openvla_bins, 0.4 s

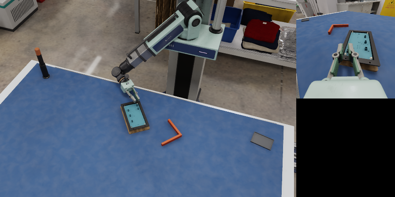R -74 3 1774, 51 73 -45, -86 38 -36, 13. Base. Camera 1390, 1 -66 -75

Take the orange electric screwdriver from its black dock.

75 88 113 154 110 133 134 128 128 128
